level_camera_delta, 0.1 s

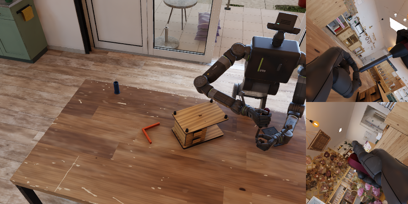R 627 939 888, 90 -29 -31, -37 -14 -92, 0, tips 65 97 78, 21 38 84, 5 31 73, -11 30 68, -28 42 75. L 572 1132 894, -95 -16 26, 26 4 96, 0, tips 16 -42 105, 19 -54 107, 6 -45 63, -10 -43 56, -22 -42 51. Base. Camera 2065, -1 69 73, 100 1 0

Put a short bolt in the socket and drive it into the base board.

R500502500t499499502i500499496m500501493r500502496l500500498 L498496500500500500500t503489493i503512491m500500500r500500500l501500500 B500500500
